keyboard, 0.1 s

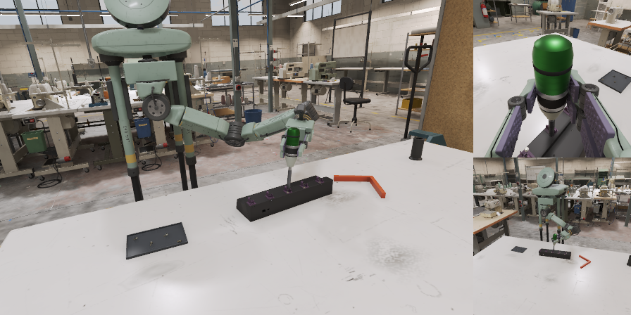R 146 250 734, -38 24 -89, -92 -6 38, 37. Base. Camera 429, -2 34 94, 100 6 0

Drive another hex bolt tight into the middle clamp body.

> x16
